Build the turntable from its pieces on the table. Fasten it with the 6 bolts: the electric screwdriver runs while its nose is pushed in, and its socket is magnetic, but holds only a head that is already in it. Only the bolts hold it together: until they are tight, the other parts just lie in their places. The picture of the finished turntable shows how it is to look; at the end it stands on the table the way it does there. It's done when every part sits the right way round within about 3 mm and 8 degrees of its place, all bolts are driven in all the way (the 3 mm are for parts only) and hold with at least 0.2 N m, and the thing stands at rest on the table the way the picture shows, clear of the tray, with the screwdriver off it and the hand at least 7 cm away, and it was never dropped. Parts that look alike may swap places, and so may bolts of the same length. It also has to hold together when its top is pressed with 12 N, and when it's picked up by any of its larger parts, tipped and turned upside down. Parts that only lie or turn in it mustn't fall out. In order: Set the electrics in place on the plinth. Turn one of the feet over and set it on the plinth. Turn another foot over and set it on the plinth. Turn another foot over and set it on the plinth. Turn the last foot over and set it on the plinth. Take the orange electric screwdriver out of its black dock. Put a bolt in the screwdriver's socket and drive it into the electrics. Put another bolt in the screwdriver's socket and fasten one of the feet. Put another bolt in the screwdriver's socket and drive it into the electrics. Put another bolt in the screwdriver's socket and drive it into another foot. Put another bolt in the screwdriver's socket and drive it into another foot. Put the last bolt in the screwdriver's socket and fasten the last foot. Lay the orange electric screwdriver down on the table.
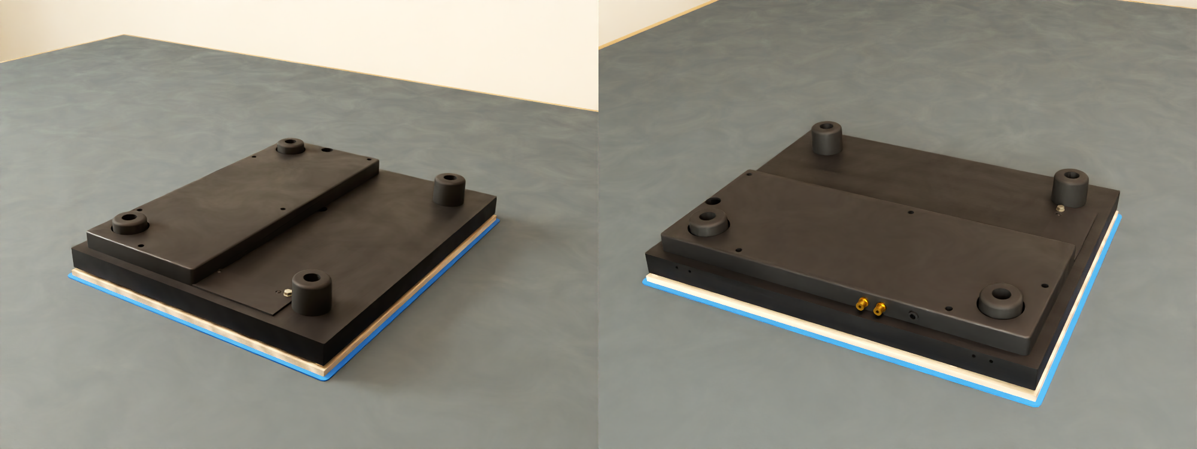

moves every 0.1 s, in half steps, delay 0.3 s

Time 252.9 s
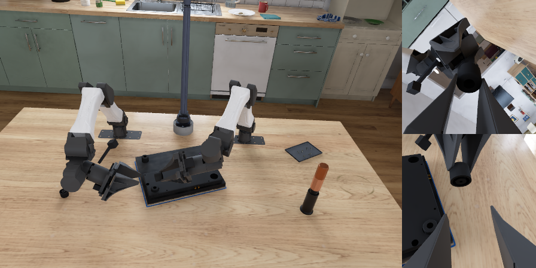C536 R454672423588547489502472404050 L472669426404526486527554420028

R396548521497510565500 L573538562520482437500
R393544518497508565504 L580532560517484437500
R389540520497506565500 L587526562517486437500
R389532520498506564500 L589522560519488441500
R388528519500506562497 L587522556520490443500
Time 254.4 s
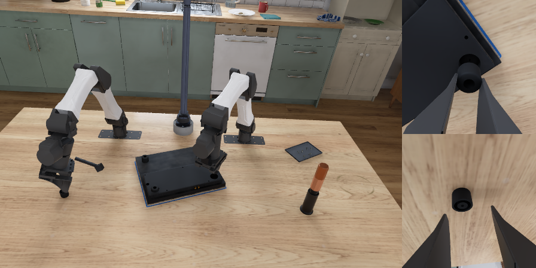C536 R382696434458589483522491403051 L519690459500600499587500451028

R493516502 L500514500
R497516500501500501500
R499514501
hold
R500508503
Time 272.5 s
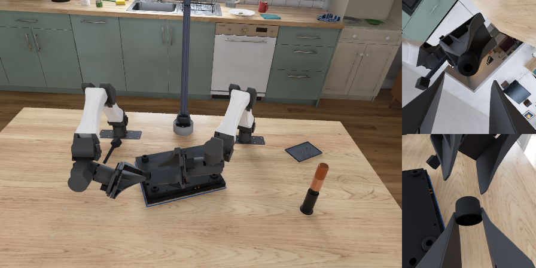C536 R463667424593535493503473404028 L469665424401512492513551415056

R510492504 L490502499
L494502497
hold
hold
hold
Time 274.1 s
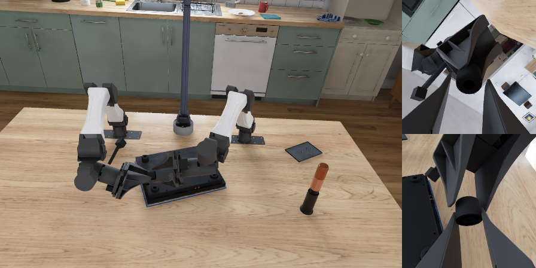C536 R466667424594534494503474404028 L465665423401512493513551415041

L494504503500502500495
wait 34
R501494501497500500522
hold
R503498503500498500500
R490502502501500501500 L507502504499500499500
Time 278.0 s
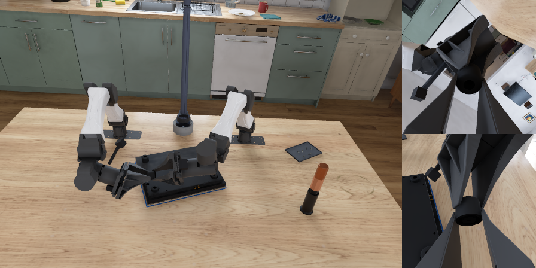C536 R466667424594534494503474404028 L465665423401512493512551415028

R474506498 L523498510498498496500
R459512503496500504500 L521504533504496487500
R452514510486498515500 L509514558506492476500
R454524529478492526500 L504526575506492464500
R459532547472486537500 L508536589505494459500
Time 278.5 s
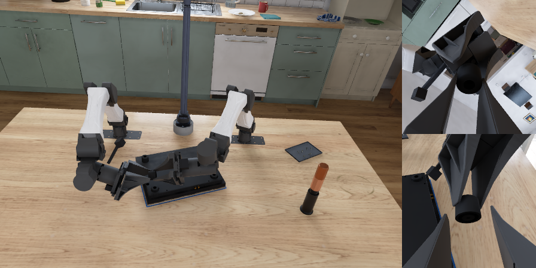C536 R464668424593535494503474404050 L467666424401513492513551415028

R456534563469478545500 L515542598505498456500
R448534574467470551500 L524544604505498453500
R437534578467462551500 L532540603505500450500
R428534581469458551500 L539538602504500449500
R420530575472458551500 L545534599504502449500
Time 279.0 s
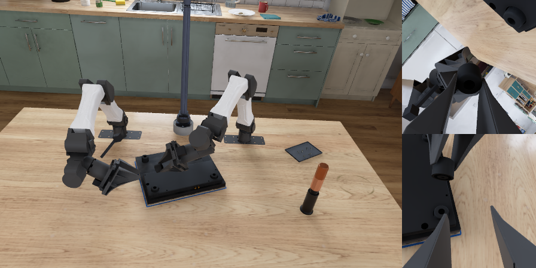C536 R453675432583555493520459411050 L469673443410542490532549419028

R414522570475456551500 L549532597501502449500
R410516562478454550500 L553528596501504449500
R409510557479454549500 L556528595502506450500
R411504552482456546500 L559526595504508452500
R413498547485458543500 L563524597505508450500
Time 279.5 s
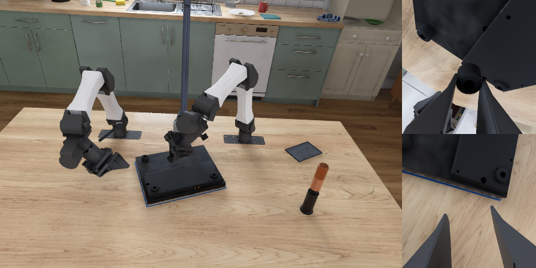C536 R435683451553585500567459438050 L478683468437577492550533420028

R422496537489460539500 L564520589504508452500
R432494530490464534500 L563516580501508455500
R443492524493470529500 L558512567501508460500
R451490520494476524500 L550510552500508467500
R462492514497482519500 L535514533499506477500
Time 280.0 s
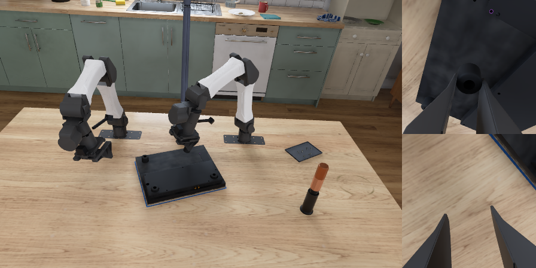C536 R413684462517599499595484474050 L493690492474597499555513418028

R472494510496486513500 L519522518498504487500
R483496506498492509500 L507526507
R492496503 L501524501
L500520500
L501514501
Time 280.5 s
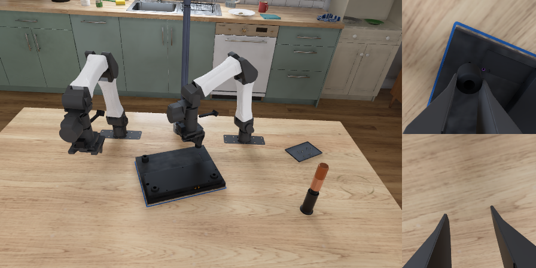C536 R402682466498600496600502494050 L503694503499600499552500414028

L501510501
hold
hold
hold
hold
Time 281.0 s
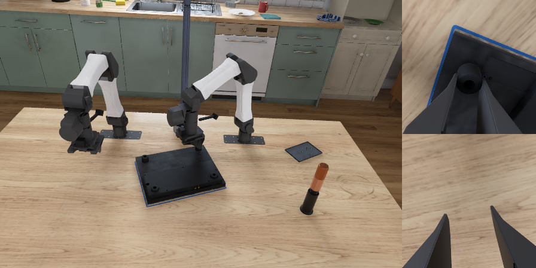C536 R402682467496600496600503495050 L503698503499600499552500414028

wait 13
L501504501
L500508503
L500510503
L500510500
L503508500
L501508501
L501508501
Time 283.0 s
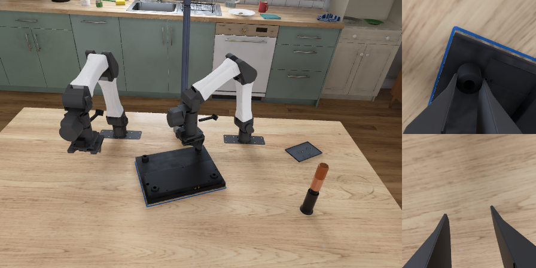C536 R402682467496600496600503495050 L503699503499600499552500414028

hold
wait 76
L500504500500500497514
L500504500500500497512
L500502500500500500511
L499484499
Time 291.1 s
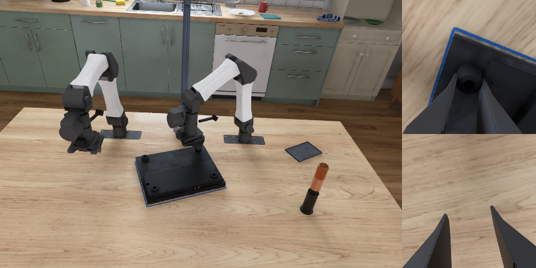C536 R402682467496600496600503495050 L503700503499600499552500414028

L500462497499502501505
L521450484497506494500
L550452464498510482504
L577458449499514472500
L588460443502518469503
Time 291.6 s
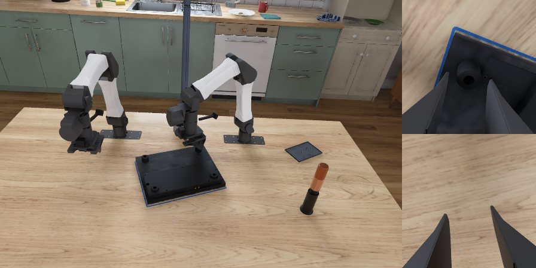C536 R402682467496600496600503495050 L504696503500600499551499414047

L592464441503520467500
L589468436503520467504
L588474431503518467500
L585480426503516467504
L586484422500514467500
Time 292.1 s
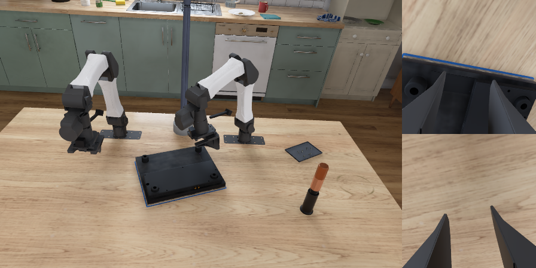C536 R402682467496600496600503495050 L524686490524597498537489408058

L585488420500514467503
L589486421503512467500
L590484426504512469504
L589478430506512467500
L588472434507514466503
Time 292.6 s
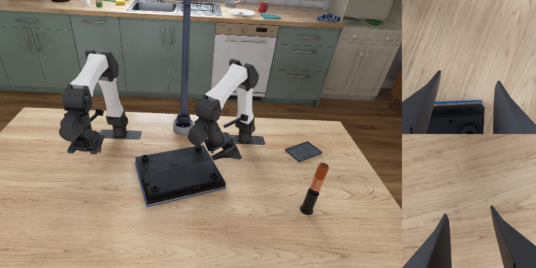C536 R402682467496600496600503495050 L545682471550587494520482404065

L585468431507514466500
L583466427507514466500
L582464423507512466500
L582462423508512464500
L579460429508510464500
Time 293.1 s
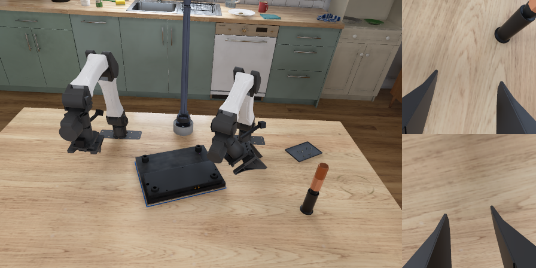C536 R402682467496600496600503495050 L567676454571570491504484401072

L577460435508506464500
L567464448509502470500
L556470460509500476500
L544476476506500481500
L538482486504500487500
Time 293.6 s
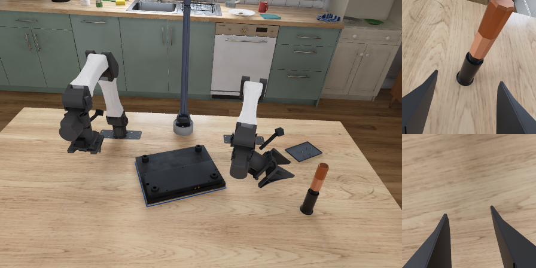C536 R402682467496600496600503495050 L586666437588546489492492401072

L529490492
L524496498
L518496501
L514496502
L510494501
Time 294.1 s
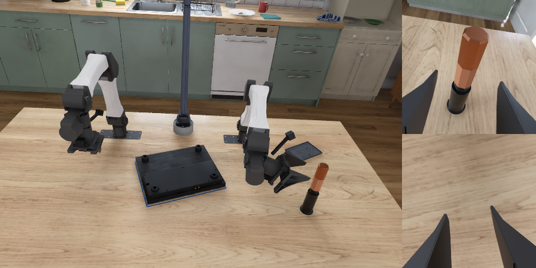C536 R402682467496600496600503495050 L596662431593536490491497400072

hold
hold
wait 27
L509496502
L518494501499500499500
L528494499
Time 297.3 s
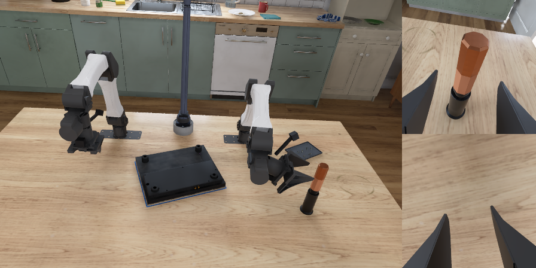C536 R402682467496600496600503495050 L598662431593536490491497400072

L532496497
L531498499
L527498500
L521498501
L517498499
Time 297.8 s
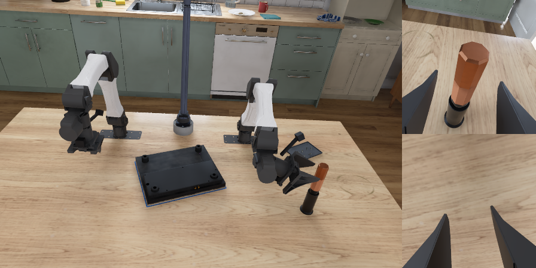C536 R402682467496600496600503495050 L604662431593536490491496400072

L513498501
L510498501
L507498501499500501460
L503498500499500501460
L501498501500500500460
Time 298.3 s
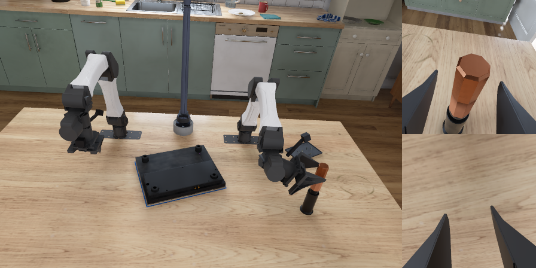C536 R402682467496600496600503495050 L608662431593535490491497400072

hold
hold
L501498501499500501460
L501496501499500501461
L501498501
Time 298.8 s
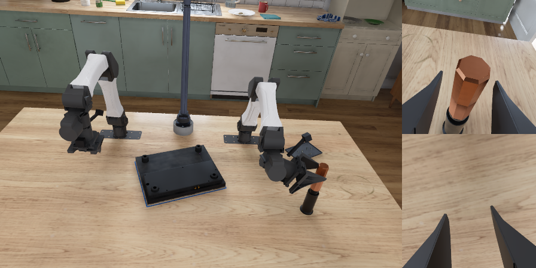C536 R402682467496600496600503495050 L608662431593536490491497400050

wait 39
R501500501500500500503 L501492501497498500500
R514500502504504496500 L503472503494496495500
R528502505507512490503 L506450505491492489500
R546500507511518483500 L504440504492492488500
R560498509515524478504 L506430505490490488500
R577494508519530474500 L502418507490490488500
